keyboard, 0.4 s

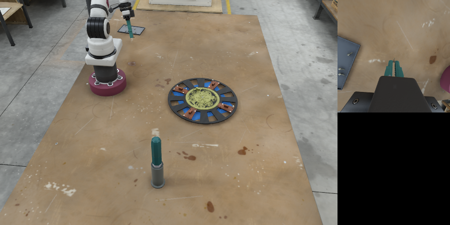R -210 753 1423, 16 95 -28, 7 -29 -95, 6. Camera 1563, 0 69 72, 100 0 0

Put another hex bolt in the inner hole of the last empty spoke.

> d47 r2 s84 k9 q12 j5 x6
